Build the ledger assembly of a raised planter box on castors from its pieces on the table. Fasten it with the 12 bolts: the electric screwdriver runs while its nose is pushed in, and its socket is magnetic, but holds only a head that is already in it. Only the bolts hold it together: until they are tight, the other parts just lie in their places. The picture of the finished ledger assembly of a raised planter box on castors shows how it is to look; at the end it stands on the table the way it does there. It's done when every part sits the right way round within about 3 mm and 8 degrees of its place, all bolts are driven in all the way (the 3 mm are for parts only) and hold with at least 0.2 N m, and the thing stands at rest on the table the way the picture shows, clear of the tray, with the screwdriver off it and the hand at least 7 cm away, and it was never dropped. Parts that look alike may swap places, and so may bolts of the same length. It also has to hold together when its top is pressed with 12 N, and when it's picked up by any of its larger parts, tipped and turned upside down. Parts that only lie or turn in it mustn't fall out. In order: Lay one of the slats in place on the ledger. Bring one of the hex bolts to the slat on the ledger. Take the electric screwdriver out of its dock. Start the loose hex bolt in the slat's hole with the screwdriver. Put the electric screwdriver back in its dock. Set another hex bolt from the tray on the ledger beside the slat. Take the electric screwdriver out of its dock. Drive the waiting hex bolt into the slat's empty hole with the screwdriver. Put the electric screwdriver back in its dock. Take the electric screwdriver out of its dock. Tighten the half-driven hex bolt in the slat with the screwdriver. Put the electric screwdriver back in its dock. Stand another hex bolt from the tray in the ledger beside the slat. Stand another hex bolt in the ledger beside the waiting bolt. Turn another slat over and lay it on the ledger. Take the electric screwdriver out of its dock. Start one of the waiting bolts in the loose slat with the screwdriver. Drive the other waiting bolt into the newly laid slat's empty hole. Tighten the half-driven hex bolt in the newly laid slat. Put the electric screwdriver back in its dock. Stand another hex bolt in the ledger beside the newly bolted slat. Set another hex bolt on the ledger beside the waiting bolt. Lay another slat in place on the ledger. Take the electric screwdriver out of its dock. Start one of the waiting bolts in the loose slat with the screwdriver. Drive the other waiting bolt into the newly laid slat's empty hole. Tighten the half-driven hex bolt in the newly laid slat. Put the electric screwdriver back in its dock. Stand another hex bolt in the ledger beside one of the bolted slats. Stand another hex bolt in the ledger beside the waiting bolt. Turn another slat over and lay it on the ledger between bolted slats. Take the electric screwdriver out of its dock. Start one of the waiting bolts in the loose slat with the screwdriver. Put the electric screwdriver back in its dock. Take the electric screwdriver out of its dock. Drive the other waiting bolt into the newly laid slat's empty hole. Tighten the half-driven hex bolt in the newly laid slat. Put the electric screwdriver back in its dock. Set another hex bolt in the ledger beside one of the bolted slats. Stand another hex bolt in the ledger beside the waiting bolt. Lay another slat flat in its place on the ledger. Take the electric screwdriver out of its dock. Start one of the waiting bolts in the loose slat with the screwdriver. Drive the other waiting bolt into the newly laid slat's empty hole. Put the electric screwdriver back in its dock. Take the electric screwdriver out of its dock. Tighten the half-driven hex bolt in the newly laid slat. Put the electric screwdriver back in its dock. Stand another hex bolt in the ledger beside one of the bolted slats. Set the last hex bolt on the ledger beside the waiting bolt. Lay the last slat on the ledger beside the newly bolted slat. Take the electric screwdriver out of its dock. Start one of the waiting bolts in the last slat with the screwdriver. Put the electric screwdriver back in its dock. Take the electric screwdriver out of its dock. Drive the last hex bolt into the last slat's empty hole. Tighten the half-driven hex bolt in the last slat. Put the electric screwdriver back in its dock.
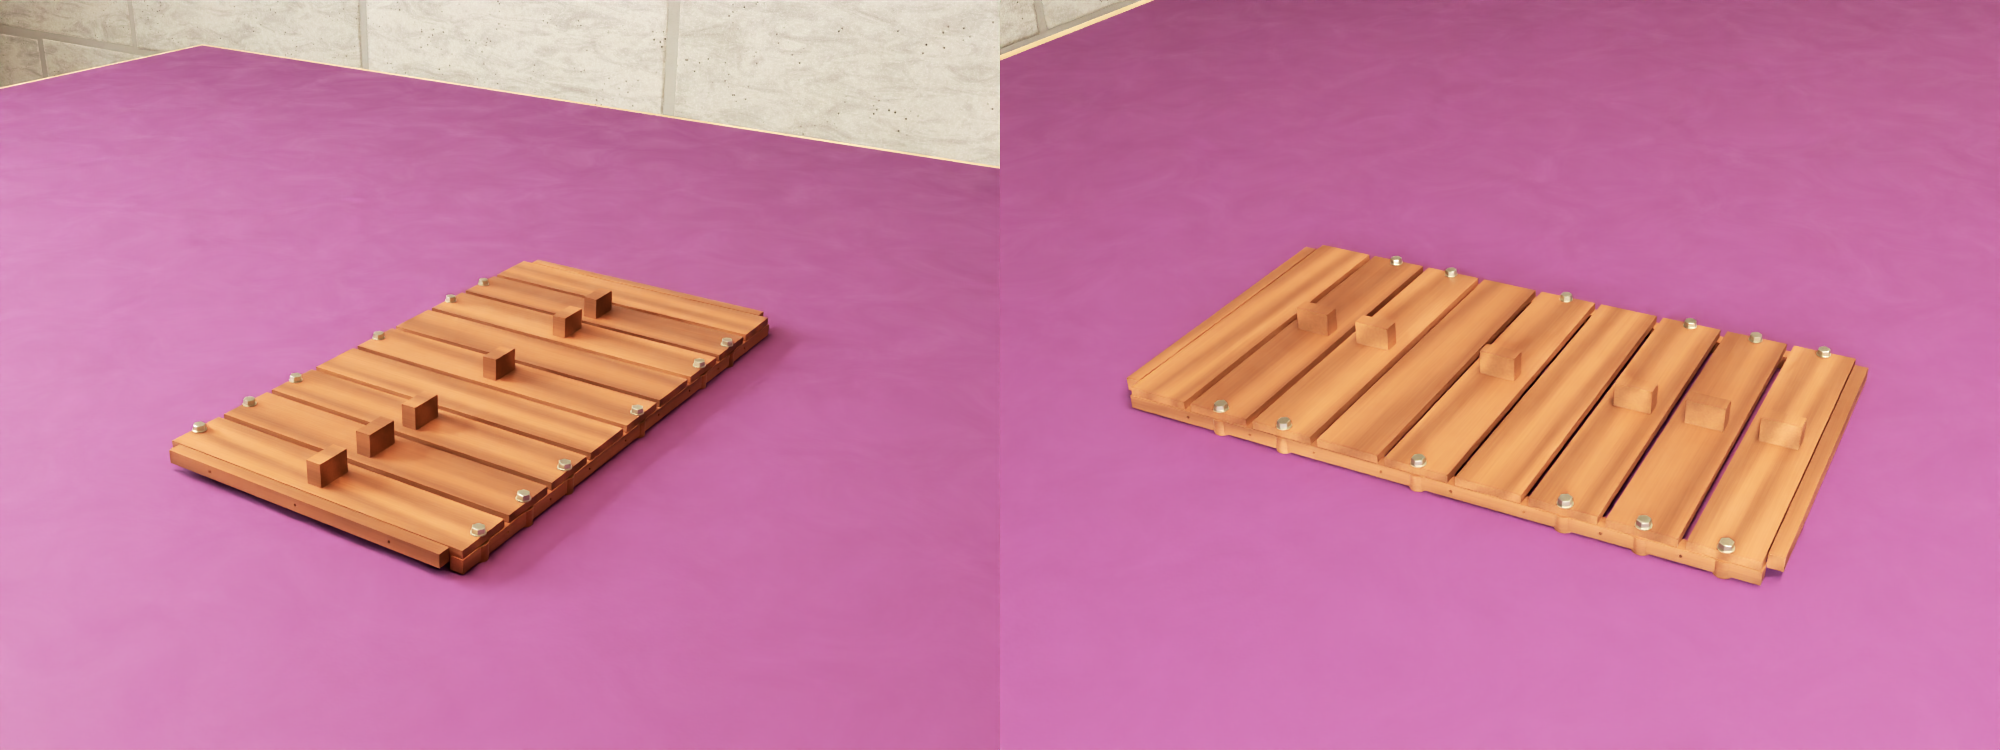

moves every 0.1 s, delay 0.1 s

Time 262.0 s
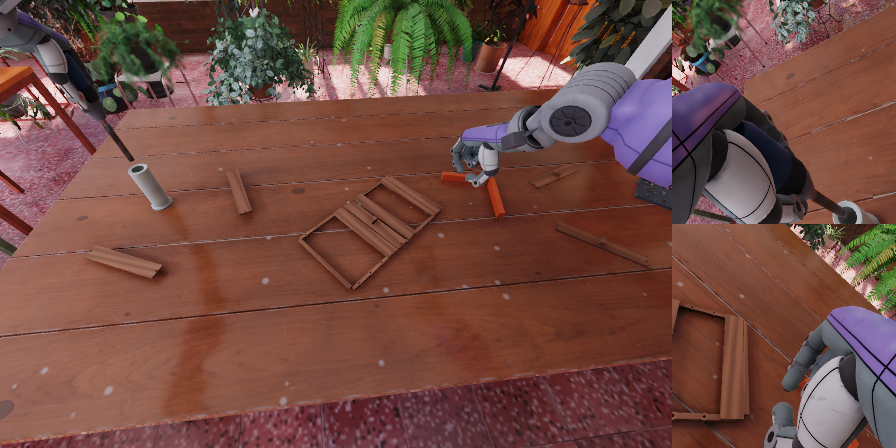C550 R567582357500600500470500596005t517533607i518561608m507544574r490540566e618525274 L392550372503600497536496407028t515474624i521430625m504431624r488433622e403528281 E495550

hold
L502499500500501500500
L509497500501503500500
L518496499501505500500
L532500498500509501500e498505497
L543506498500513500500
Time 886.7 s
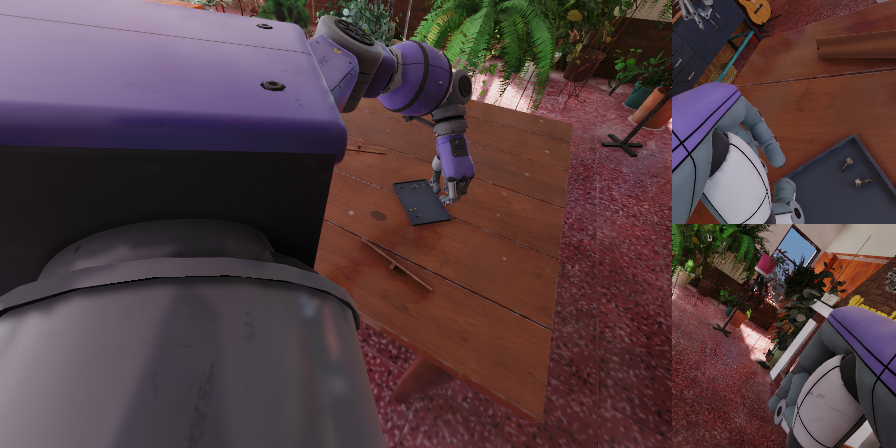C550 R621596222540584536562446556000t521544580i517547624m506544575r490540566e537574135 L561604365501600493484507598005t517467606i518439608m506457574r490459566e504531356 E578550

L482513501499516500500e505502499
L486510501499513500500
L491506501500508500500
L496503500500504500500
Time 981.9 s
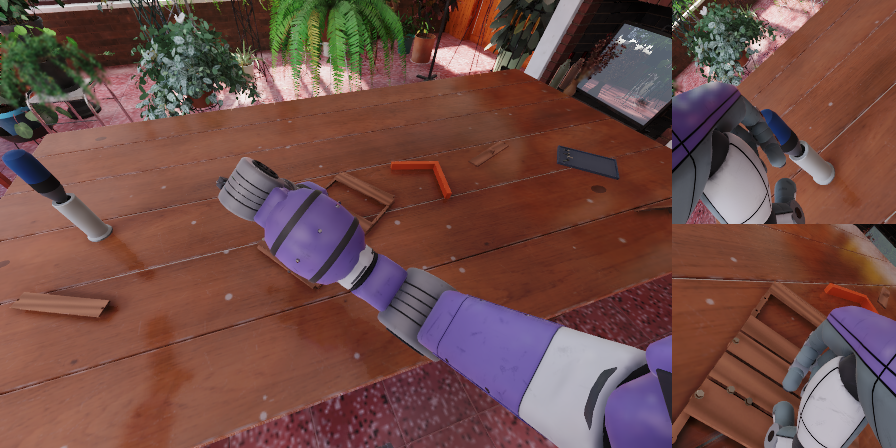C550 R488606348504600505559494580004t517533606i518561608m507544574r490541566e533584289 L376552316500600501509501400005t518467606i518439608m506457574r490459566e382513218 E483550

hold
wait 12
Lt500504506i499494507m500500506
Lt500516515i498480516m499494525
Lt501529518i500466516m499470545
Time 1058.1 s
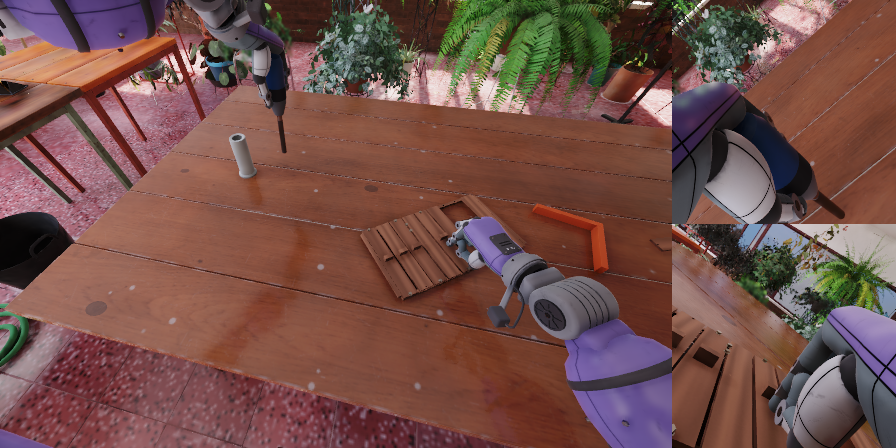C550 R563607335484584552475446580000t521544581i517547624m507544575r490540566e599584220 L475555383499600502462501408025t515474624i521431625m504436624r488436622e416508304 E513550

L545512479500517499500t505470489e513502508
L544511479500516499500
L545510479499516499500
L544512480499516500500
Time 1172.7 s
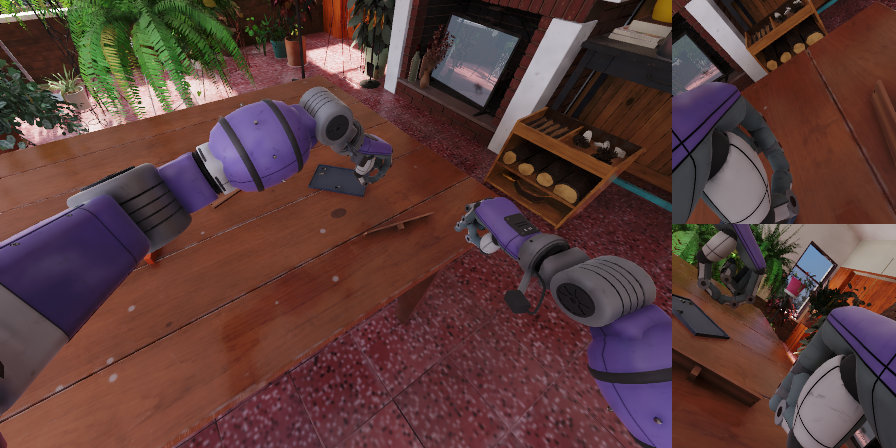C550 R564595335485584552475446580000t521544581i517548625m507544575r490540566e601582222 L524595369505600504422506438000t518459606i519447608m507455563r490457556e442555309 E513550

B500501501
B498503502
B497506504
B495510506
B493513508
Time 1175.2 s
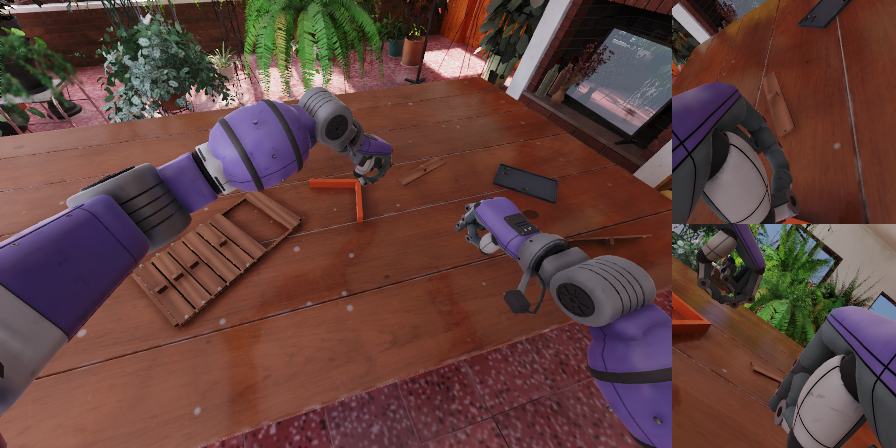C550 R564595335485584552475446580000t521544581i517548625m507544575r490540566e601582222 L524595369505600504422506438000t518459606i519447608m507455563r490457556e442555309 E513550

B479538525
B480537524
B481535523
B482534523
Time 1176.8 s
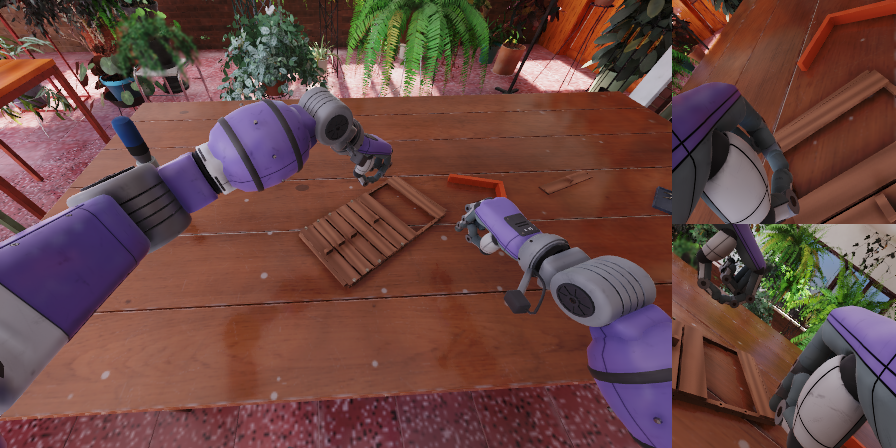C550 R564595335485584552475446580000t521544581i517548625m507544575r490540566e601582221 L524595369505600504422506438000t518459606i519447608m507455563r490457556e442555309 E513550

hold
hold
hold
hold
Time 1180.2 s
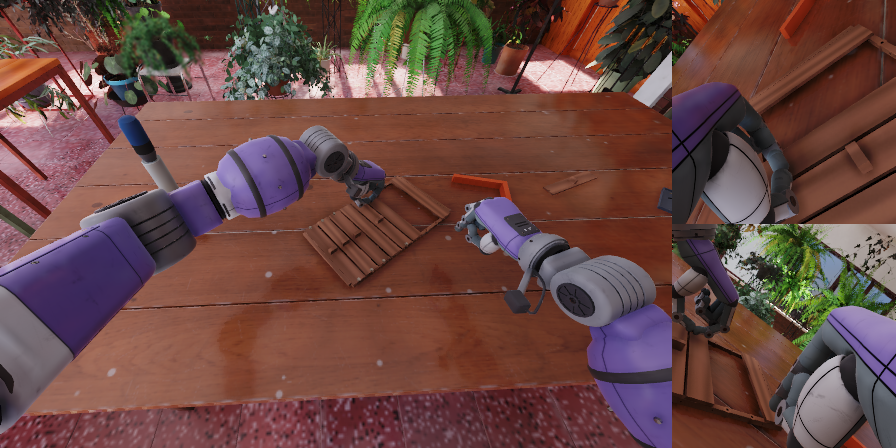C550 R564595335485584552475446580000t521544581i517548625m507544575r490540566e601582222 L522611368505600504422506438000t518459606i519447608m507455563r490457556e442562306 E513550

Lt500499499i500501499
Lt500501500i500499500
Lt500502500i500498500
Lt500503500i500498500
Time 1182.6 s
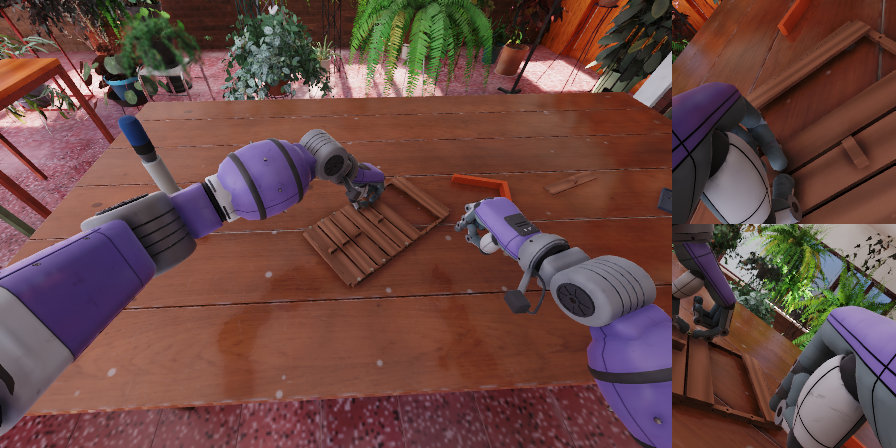C550 R564595335485584552475446580000t521544581i517548625m507544575r490540566e601582222 L522612368505600504422506438000t517464606i519443608m506456574r490460566e442563305 E513550

L501499501
L502500502
L502500502
hold
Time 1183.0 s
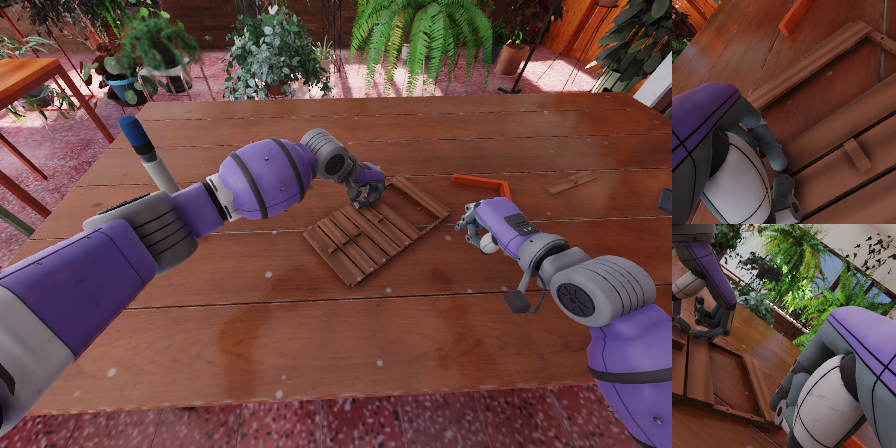C550 R564595335485584552475446580000t521544581i517548625m507544575r490540566e601582222 L523612368505600504422506437000t517464607i519443608m506456574r490460566e443562305 E513550

L499500499
L497501497
L496501497
hold
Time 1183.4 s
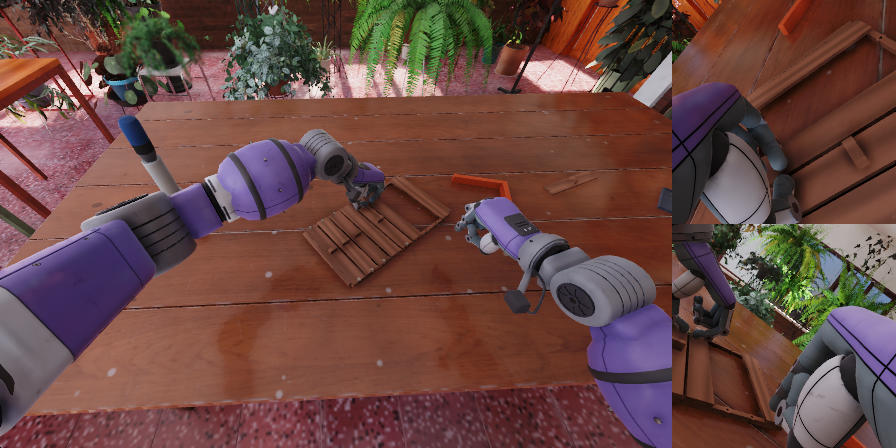C550 R564595335485584552475446580000t521544581i517548625m507544575r490540566e601582222 L522612368505600504422506437000t517464607i519443608m506456574r490460566e442563305 E513550

L501500500
L504500502
hold
L502499501
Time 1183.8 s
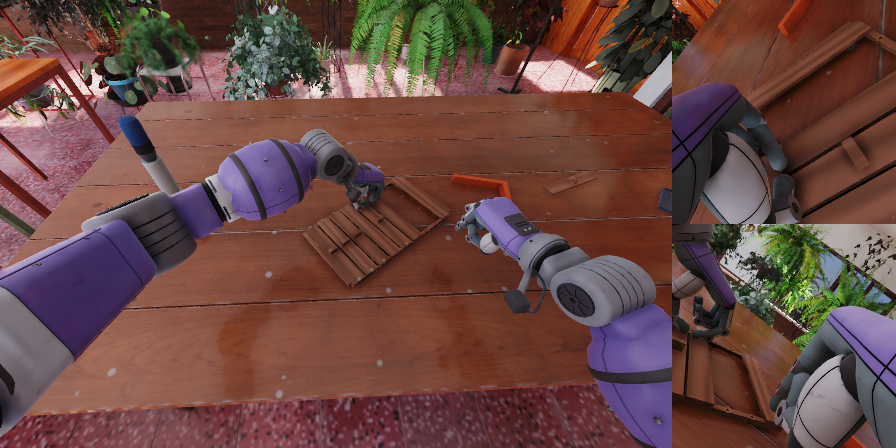C550 R564595335485584552475446580000t521544581i517548625m507544575r490540566e601582222 L522612368505600504422506437000t517464607i519443608m506456574r490460566e442563305 E513550

L499500500
Lt500501500i499499500
L499497500
L500492500i499499500
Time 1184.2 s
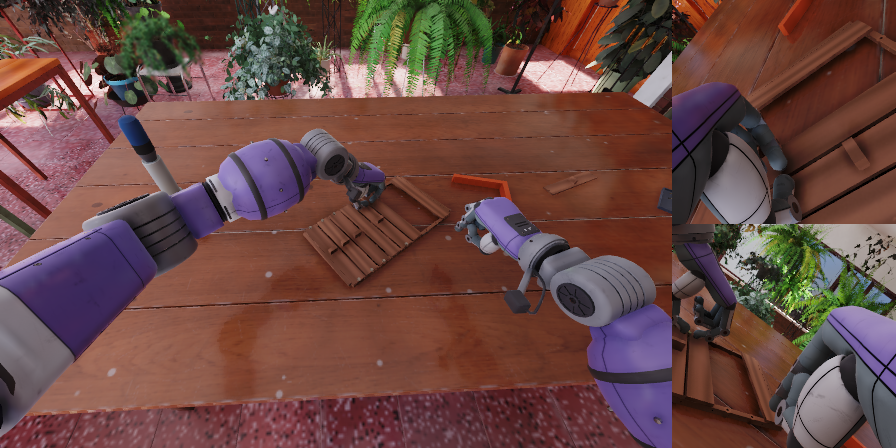C550 R564595335485584552475446580000t521544581i517548625m507544575r490540566e601582222 L522612368505600504422506437000t517464607i518442608m506456574r490460566e442563305 E513550

L498489502t500502500i500498500
L496489504t500501500
L495489506t500502500i500498500
L496488507
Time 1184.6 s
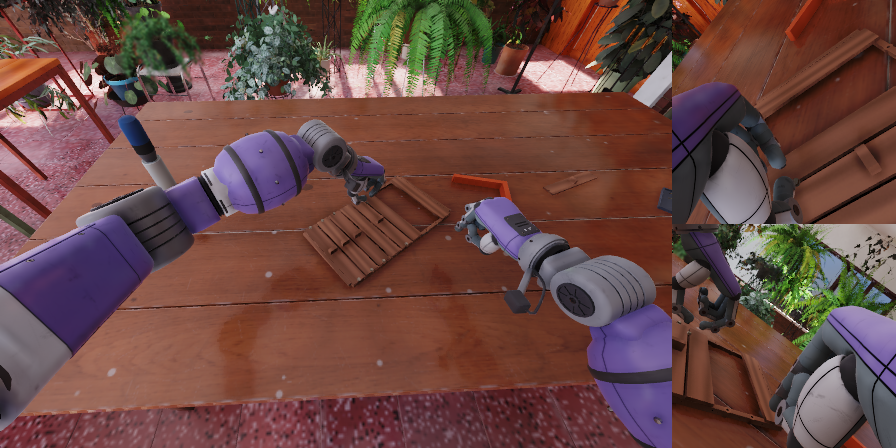C550 R564595335485584552475446580000t521544581i517548625m507544575r490540566e601582222 L521608368505600504422506437002t517466607i518440608m506456574r490460566e442561306 E513550

L497492505
Lt500501500
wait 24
L500499500
L498494501
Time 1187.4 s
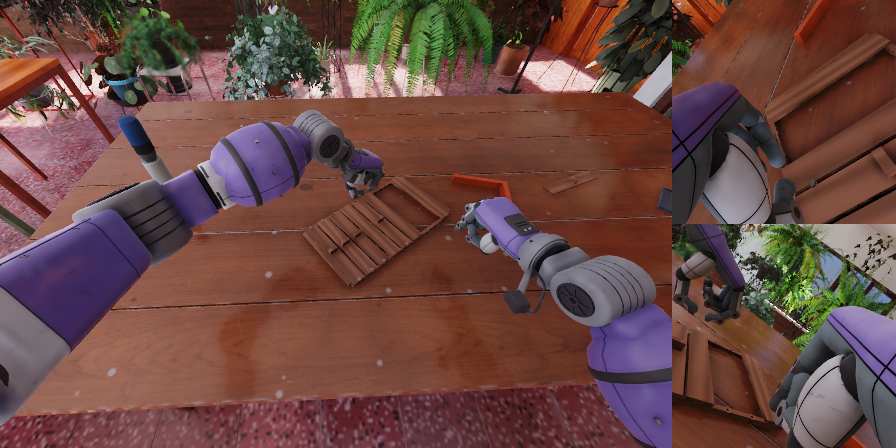C550 R564595335485584552475446580000t521544581i517548625m507544575r490540566e601582222 L520605370505600504422506437004t517467606i518439608m506456574r490460566e441559307 E513550

L495487503500498500500
L486486509500494500500
L475490516499488501500
L469493521499485501500
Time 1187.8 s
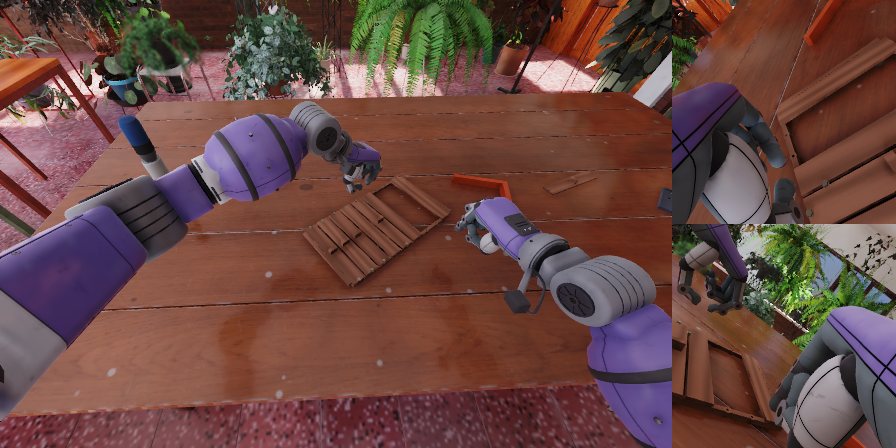C550 R564595335484584552475446580000t521544581i517548625m507544575r490540566e601582222 L517601372505600504425506434004t517467606i518439608m506456574r490460566e439558307 E513550

L468494523499484501500
L467495523499484501500
L466494524499483501500e493491502
L465494523499483501500
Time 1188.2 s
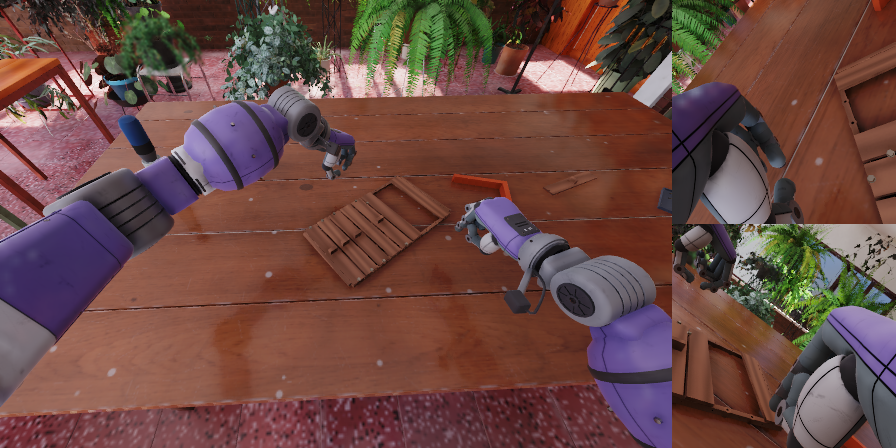C550 R564595335485584552475446580000t521544581i517548625m507544575r490540566e601582222 L505598380503600503439504421004t517467606i518439608m506456574r490460566e436556307 E513550

L466493523499484501500
L467495522499485501500
L470495520499486501500
L476496516499488501500
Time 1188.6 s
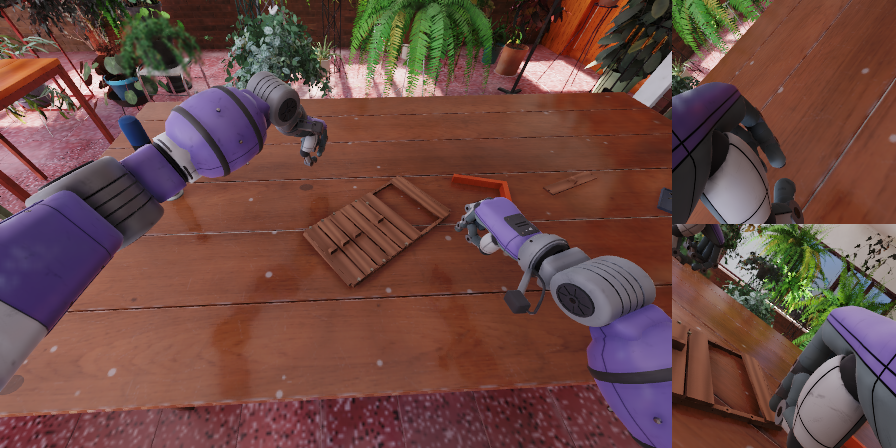C550 R564595335485584552475446580000t521544581i517548625m507544575r490540566e601582222 L490596390501600502461502408004t517467606i518439608m506456574r490460566e434552308 E513550

L482497512499491501500
L490498507500495501500
hold
hold
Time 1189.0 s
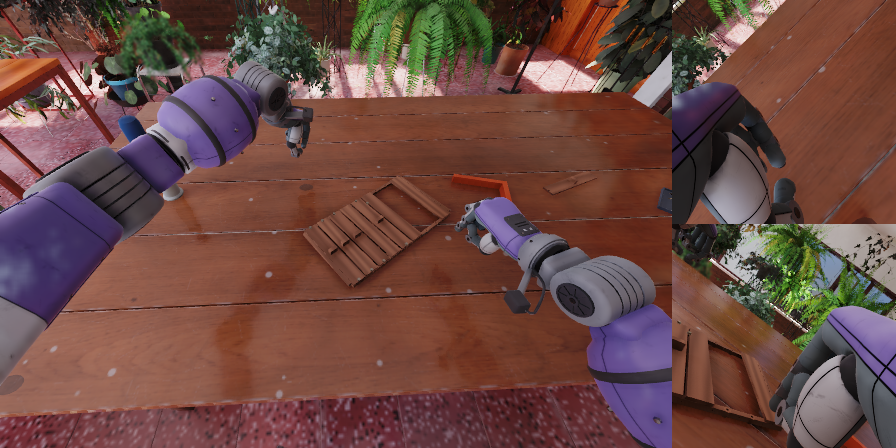C550 R564595335485584552475446580000t521544581i517548625m507544575r490540566e601582222 L480594397500600500476500403004t517467606i518439608m506456574r490460566e435550309 E513550

hold
hold
hold
B501498498
B503494497
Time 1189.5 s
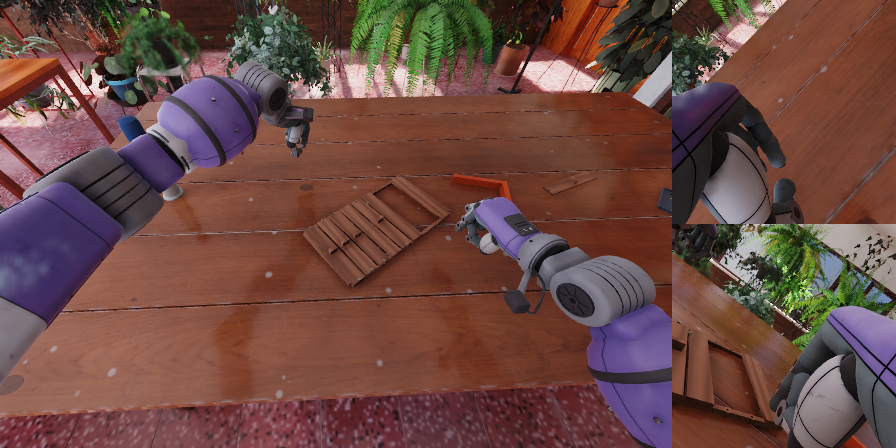C550 R564595335485584552475446580000t521544581i517548625m507544575r490540566e601582222 L480594397500600501476501403004t517467606i518439608m506456574r490460566e435550309 E513550

B505491495
B506489493
B507486491
B508483490
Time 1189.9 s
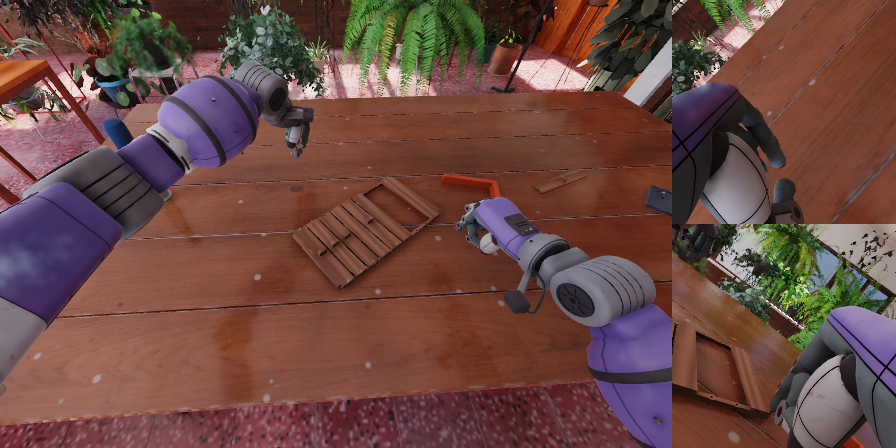C550 R564595335485584552475446580000t521544581i517548625m507544575r490540566e600582222 L480594397499600501476501403004t517467606i518439608m506456574r490460566e434550309 E513550

B509480488
B511478486
B512476485
B513474484
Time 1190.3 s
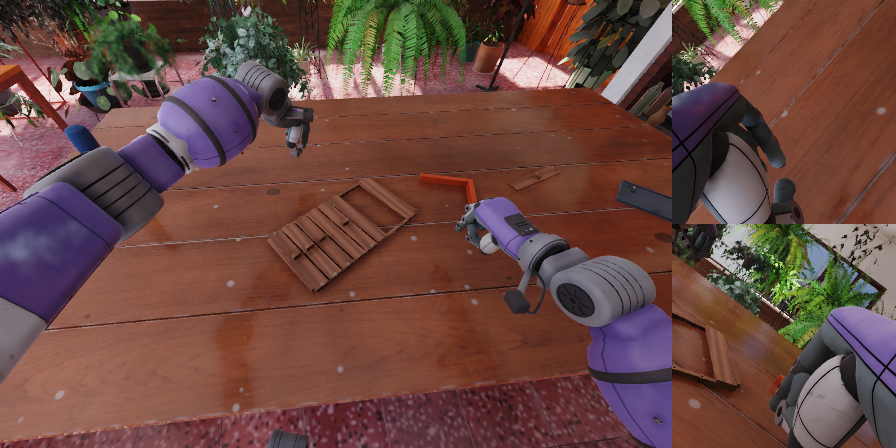C550 R564595335485584552475445580000t521544581i517548625m507544575r490540566e600582222 L480594397499600501476501403004t517467606i518439608m506456574r490460566e433550309 E513550

B514472483
B515469481
B516467480
B517466479
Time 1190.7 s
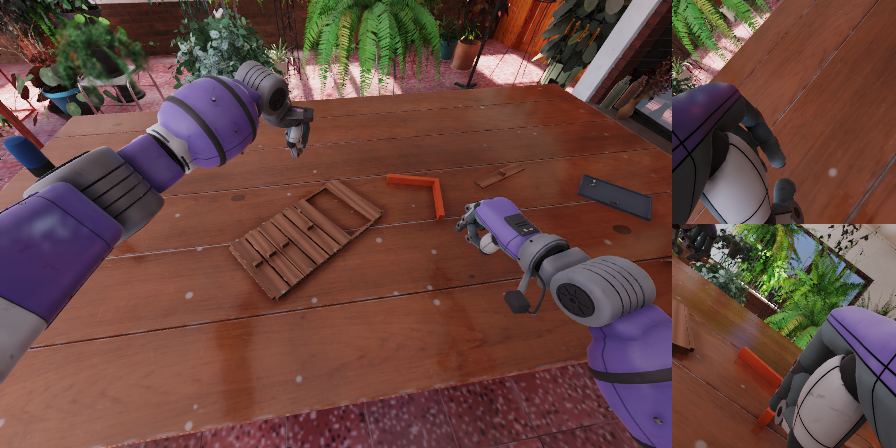C550 R564595335485584552475446580000t521544581i517548625m507544575r490540566e601582222 L481594397499600501476501403004t517467606i518439608m506456574r490460566e435550309 E513550

B517465478
B518463477
B519461476
B519461476
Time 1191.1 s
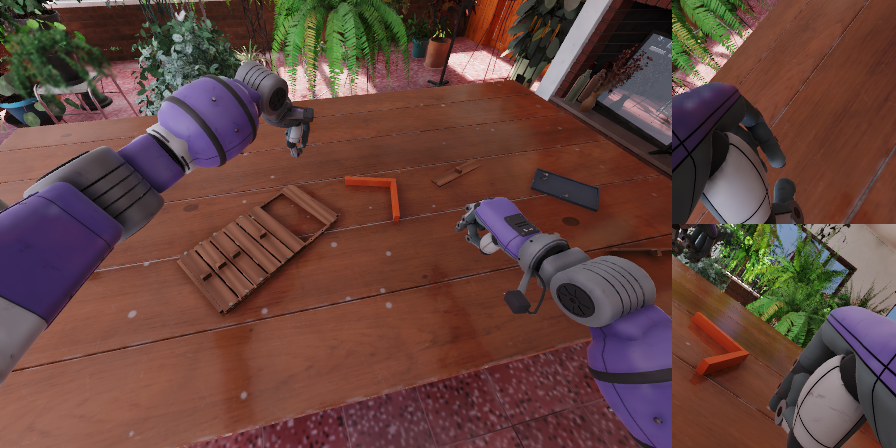C550 R564595335485584552475446580000t521544581i517548625m507544575r490540566e599582222 L480594397499600501476500403004t517467606i518439608m506456574r490460566e432550308 E513550

B519460476
B519460475
B520459475
B520459475
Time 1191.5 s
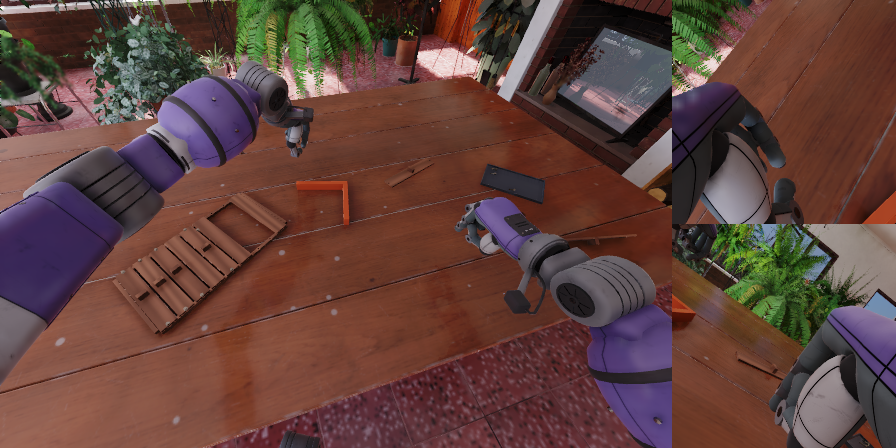C550 R564595335484584552475446580000t521544581i517548625m507544575r490540566e599582222 L480594397499600501476500403004t517467606i518439608m506456574r490460566e431550308 E513550

B520459475
B519460475
B519461476
B520461476
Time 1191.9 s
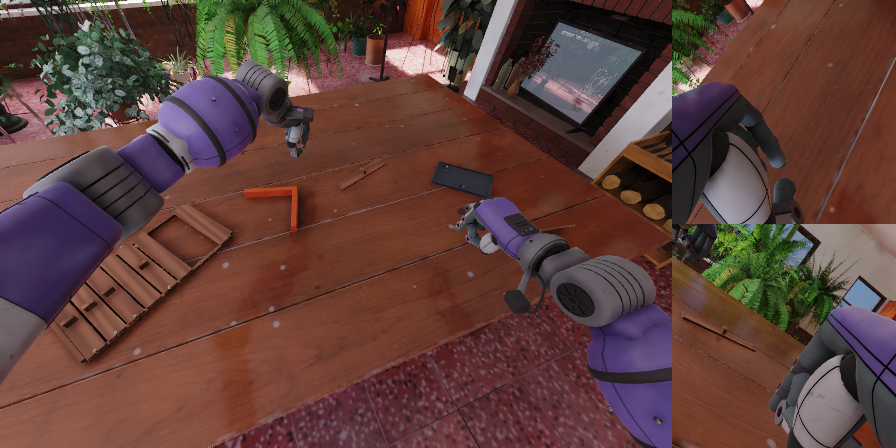C550 R564595335485584552475446580000t521544581i517548625m507544575r490540566e599582222 L481594397499600501476500403004t517467606i518439608m506456574r490460566e431550308 E513550

B519462477
B518462476
B517464478
B517465479
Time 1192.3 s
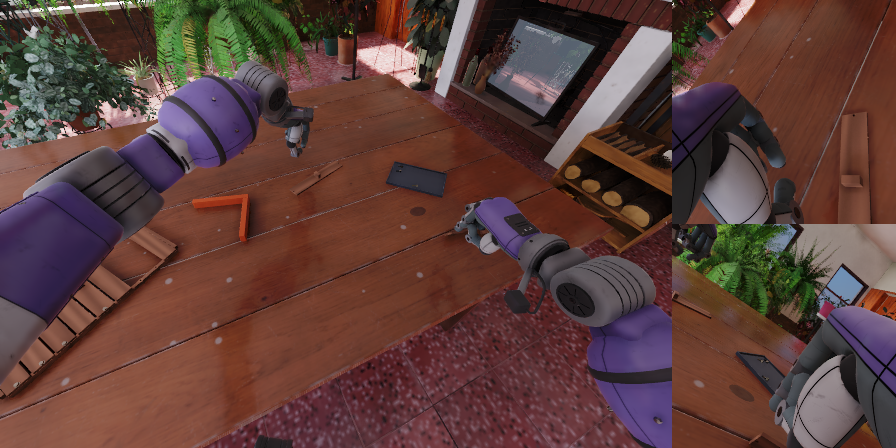C550 R564595335484584552475446580000t521544581i517548625m507544575r490540566e599582222 L480594397499600501476500403004t517467606i518439608m506456574r490460566e432550308 E513550

B516468480
B515469480
B514471482
B514473484
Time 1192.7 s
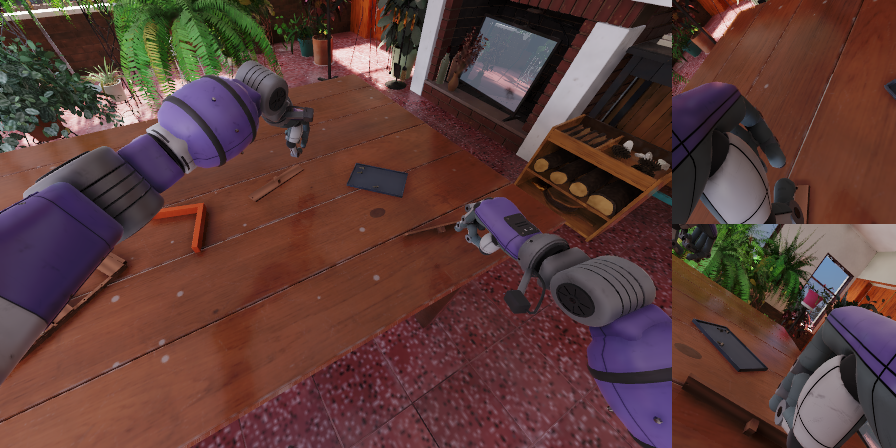C550 R564595335484584552475446580000t521544581i517548625m507544575r490540566e599582222 L481594397499600501476500403004t517467606i518439608m506456574r490460566e432550309 E513550

B512476485
B511478486
B510481488
B509483490
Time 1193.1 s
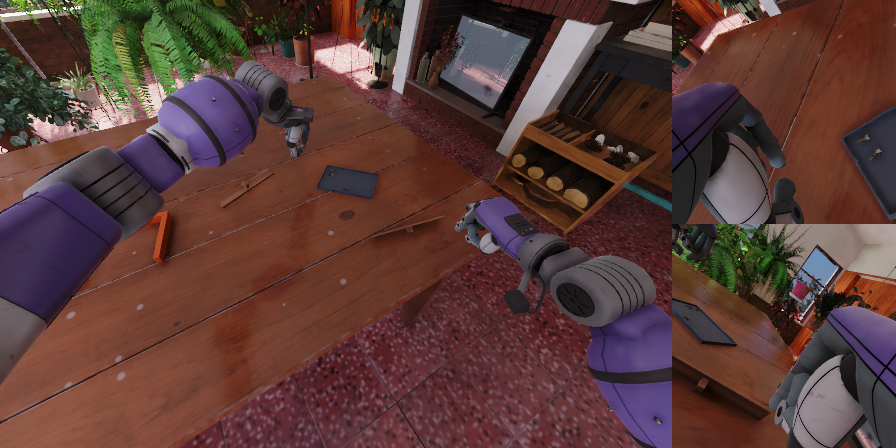C550 R564595335484584552475446580000t521544581i517548625m507544575r490540566e600582222 L480594397499600501476500403004t517467606i518439608m506456574r490460566e433550309 E513550

B507486491
B505489493
B504491495
B503494497
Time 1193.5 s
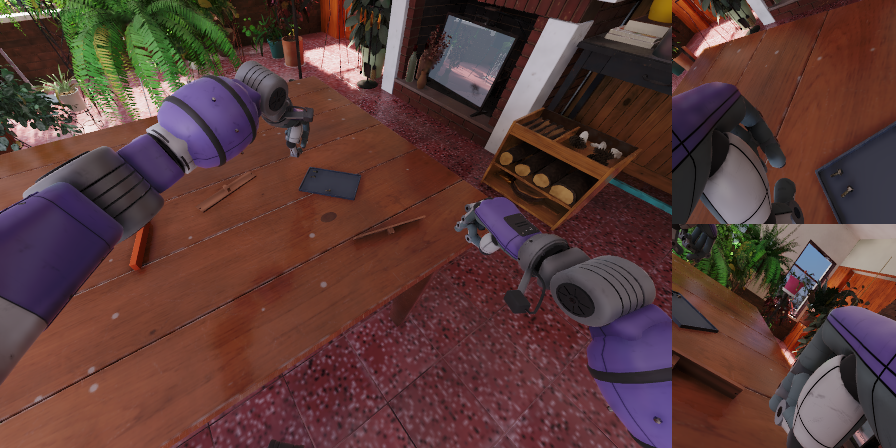C550 R564595335484584552475446580000t521544581i517548625m507544575r490540566e601582222 L480594397499600501476500403004t517467606i518439608m506456574r490460566e434550309 E513550

hold
hold
hold
hold
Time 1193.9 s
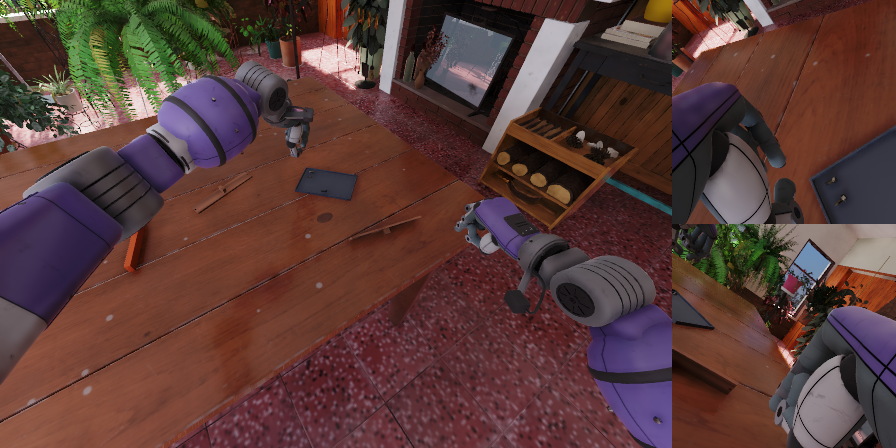C550 R564595335485584552475446580000t521544581i517548625m507544575r490540566e601582222 L480594397499600501476501403004t517467606i518439608m506456574r490460566e435550309 E513550

hold
hold
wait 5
L500499500
L500494500
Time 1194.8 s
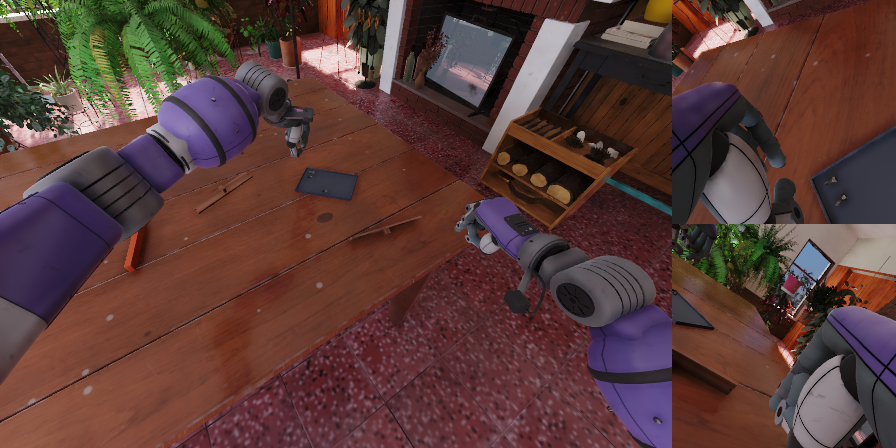C550 R564595335485584552475446580000t521544581i517548625m507544575r490540566e601582222 L480594397499600501476501403004t517467606i518439608m506456574r490460566e435550309 E513550

hold
L499508501
L498525502
L497532502
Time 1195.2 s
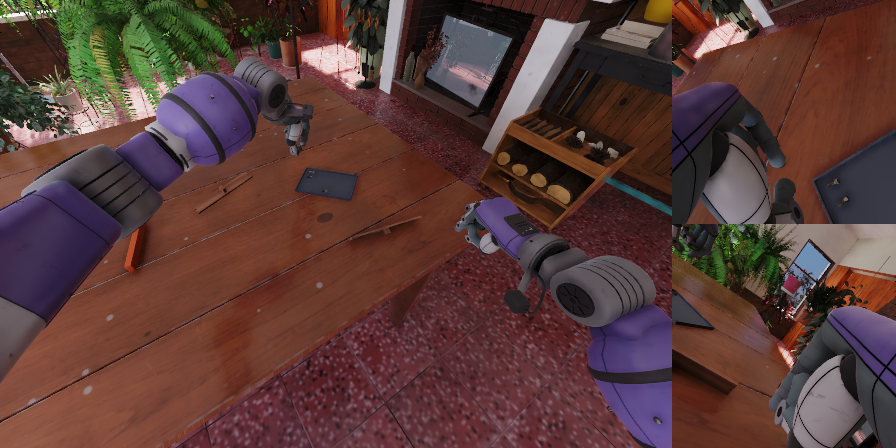C550 R564595335485584552475445580000t521544581i517548625m507544575r490540566e601582222 L480594397500600501476501403004t517467606i518439608m506456574r490460566e435550310 E513550

L497530502500499500500
L498523502
L499515502
L500508501
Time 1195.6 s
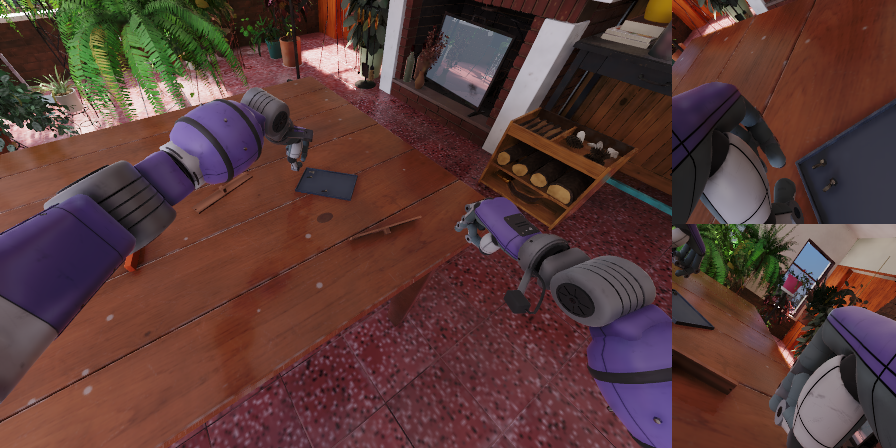C550 R564595335485584552475446580000t521544581i517548625m507544575r490540566e601582222 L479605397499600500477500403004t517467606i518439608m506456574r490460566e437554308 E513550

hold
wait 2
L499500500
hold
hold
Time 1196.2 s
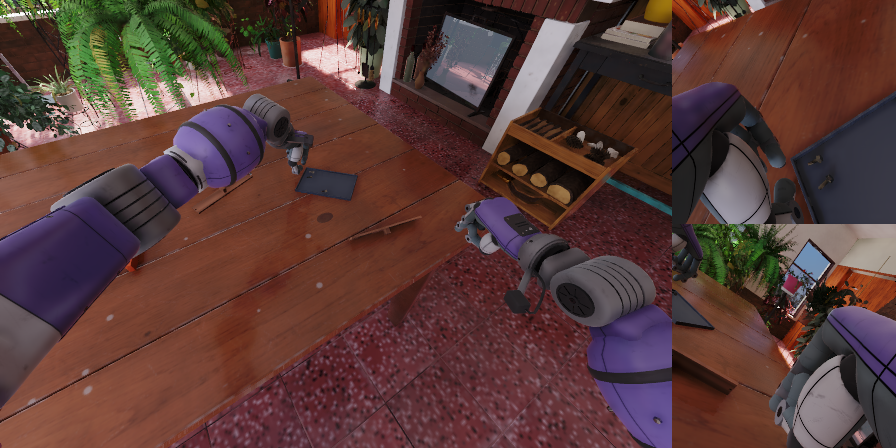C550 R564595335485584552475446580000t521544581i517548625m507544575r490540566e601582222 L479608398499600500477500403004t517467606i518439608m506456574r490460566e438555308 E513550

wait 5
L501501500t500499500i500501500
L502503500500500499500t500496498i500503498m500500499r500500499
L502504500t501492496i501507496m500500497r500500497
L502504500t502486493i503512493
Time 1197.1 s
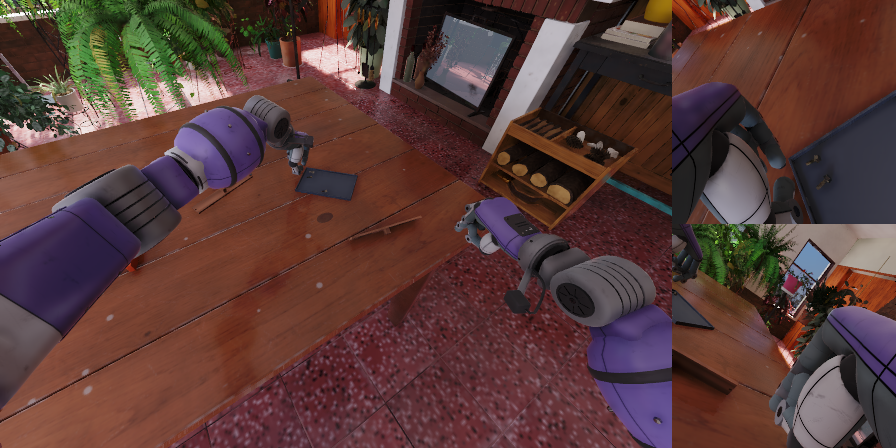C550 R564595335485584552475446580000t521544581i517548625m507544575r490540566e601582222 L479609398500600500477500403003t517466606i518440607m506456574r490460566e438555308 E513550

L502504500t502488494i502511495m500500497r500500497
L502505500t502486492i502513493m500500497r500500497
L502505500t502485491i501513493m500500497
L501505500t503483489i503515491m500500497r500500497
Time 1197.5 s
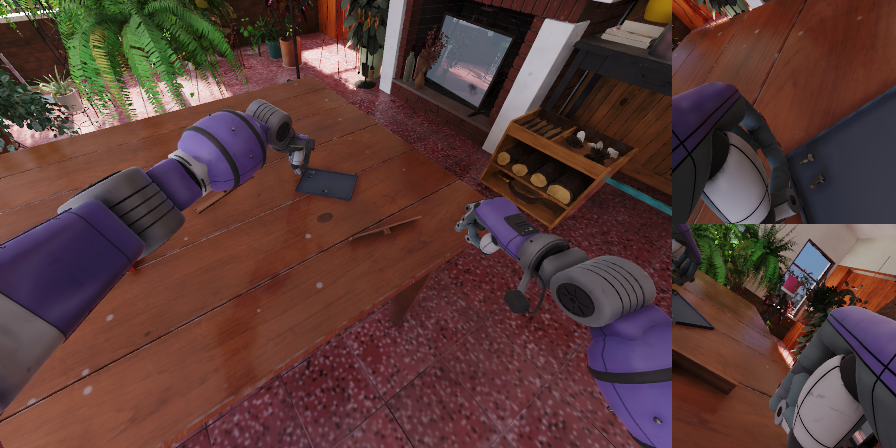C550 R564595335485584552475446580000t521544581i517548625m507544575r490540566e601582222 L480611398500600500477500403000t518458604i520447604m506456570r490460561e439556308 E513550

L501505500t503482488i503516490m500500497r500499497
L500505500i503517489m500500497
L500504500t504481487i504517488m500500497r500499498
L500503500i504518487m500500497r500499498
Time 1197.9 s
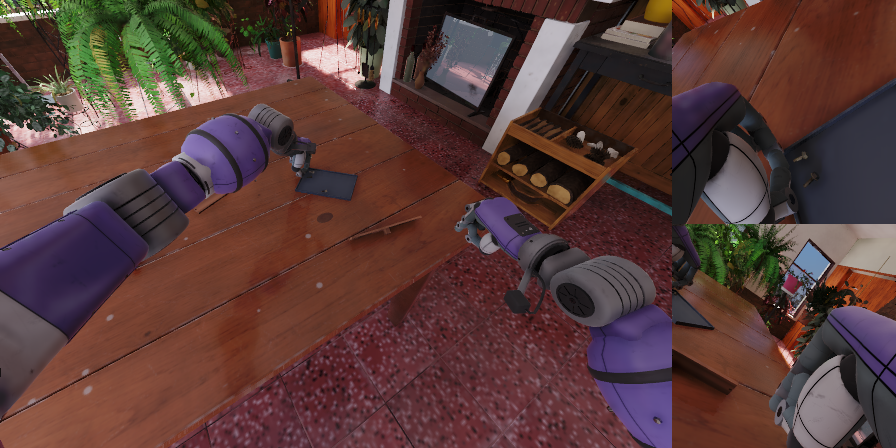C550 R564595335485584552475446580000t521544581i517548625m507544575r490540566e601582222 L480613398500600500477500403000t518458605i520448606m506456566r490459558e440557308 E513550

Li504518487m500499498
Lt504480486m500499498r500499499
Lr500499499
Lt504480485i504518486
L502500499t504480485i504519486
L504501499
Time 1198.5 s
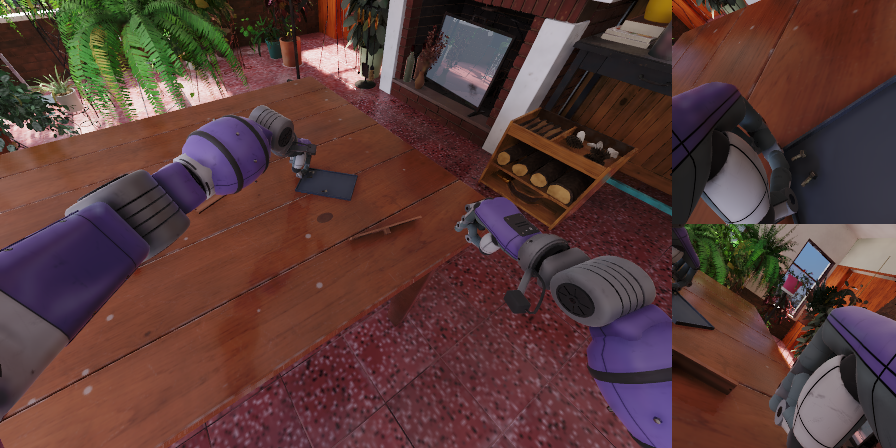C550 R564595335485584552475446580000t521544581i517548625m507544575r490540566e601582222 L481614398500600500477501403000t517458606i519448607m506455563r490457556e441557308 E513550

L505501499
L505501499t504479485
L505500497t504479484
L506499496
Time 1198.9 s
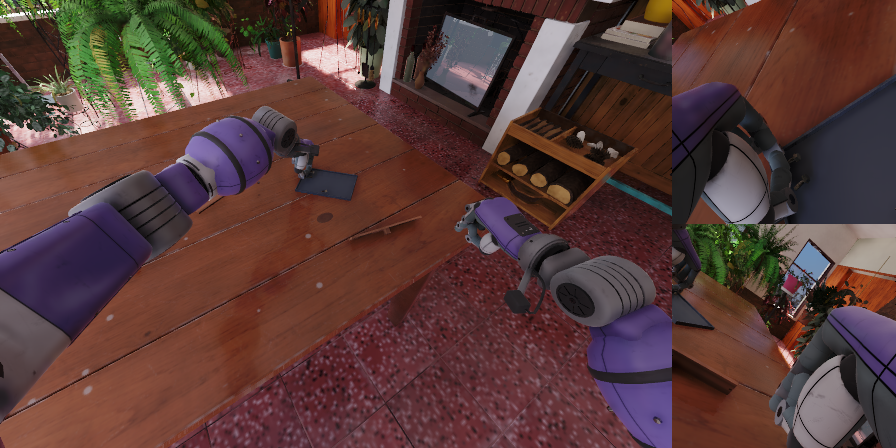C550 R564595335485584552475446580000t521544581i517548625m507544575r490540566e601582222 L482614398500600501477501403000t517458606i519448607m506455563r490457556e442557308 E513550

L506499495i504519485
L507500495
L507501495
L508500494
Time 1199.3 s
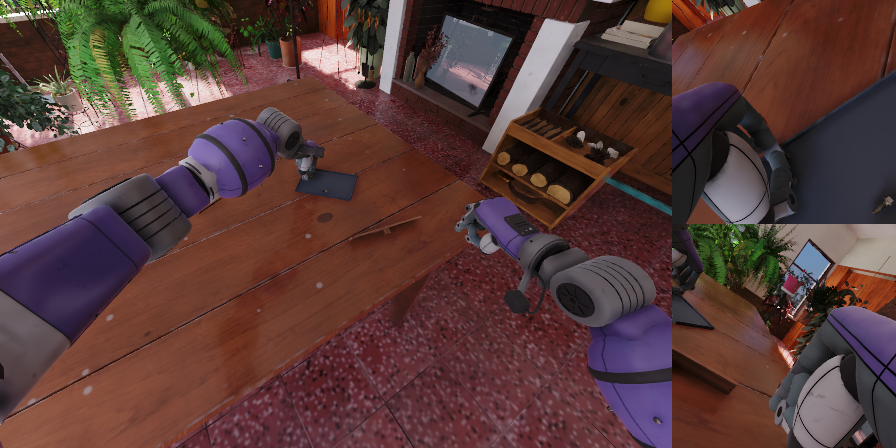C550 R564595335485584552475446580000t521544581i517548625m507544575r490540566e601582222 L485614396500600501477501403000t517457606i519448607m506455563r490457556e441558307 E513550

L507500494
L506500495
L507501495
L508501495
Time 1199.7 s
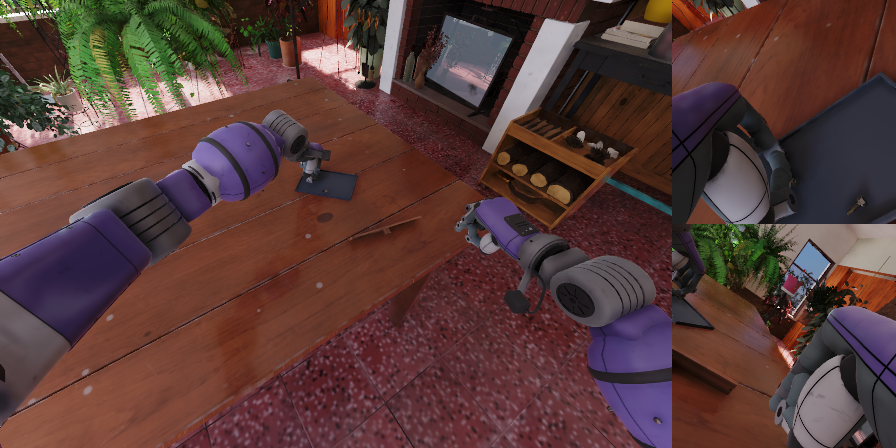C550 R564595335485584552475446580000t521544581i517548625m507544575r490540566e601582222 L488614393500600501477501403000t517457606i519448607m506455563r490457556e441559307 E513550

L508501495
L507501496e501498501
L506500496
L504497497t504480486i504518487m500499499r500499499
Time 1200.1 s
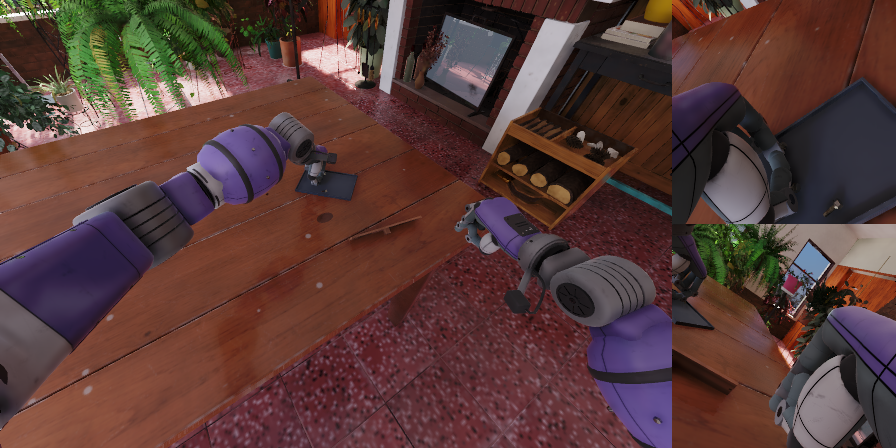C550 R564595335485584552475446580000t521544581i517548625m507544575r490540566e601581222 L491614391500600500477500403000t517457606i519448607m506455563r490457556e441560307 E513550

L500494498t504481486
L495490501t504480485i504518486
L487485503t503486490i503513491m500500502r500501503
L481483504t501495496i501505497m500500505r500501505
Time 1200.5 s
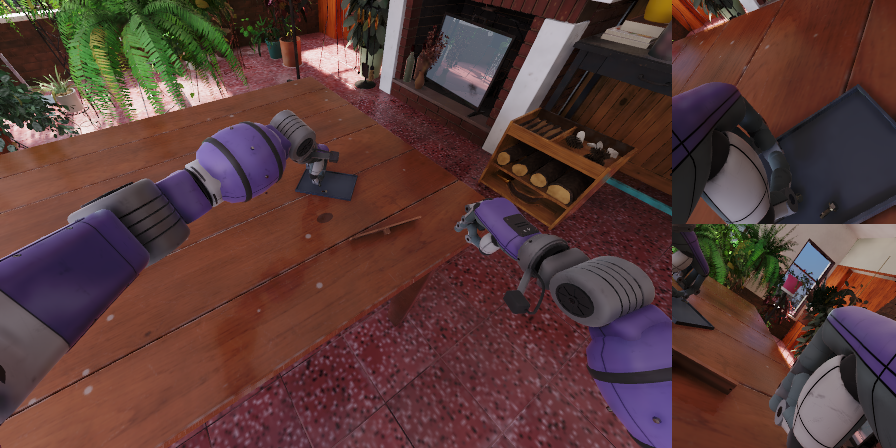C550 R564595335485584552475446580000t521544581i517548625m507544575r490540566e601582222 L492612391500600501477501403000t517458606i519448607m506454562r490456555e440559307 E513550

L481483505t500508500i499492500m500502507r500502507
L485486505t500510501i499490501m500502509r500501505
L491492503t500508501m500501507r500501505
Lm500500505r500501504
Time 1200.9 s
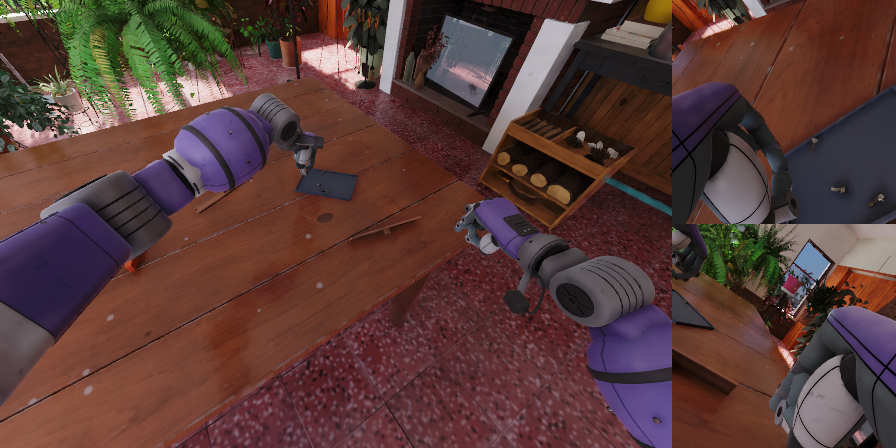C550 R564595335484584552475446580000t521544581i517548625m507544575r490540566e601582222 L484605392500600501477501403000t517463606i519443607m506456569r490458562e435556307 E513550

hold
Lr500501502
hold
hold
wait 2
